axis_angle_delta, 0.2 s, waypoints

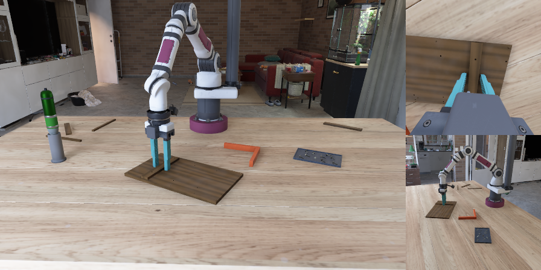R 431 -139 22, 0 0 -100, -48 -88 0, 34. Camera 1231 17 410, -94 -3 -34, -3 100 0

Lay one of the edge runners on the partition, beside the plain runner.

position: -0.1 -0.1 1.3; rotation: 0.37 0.57 0.73 0.7
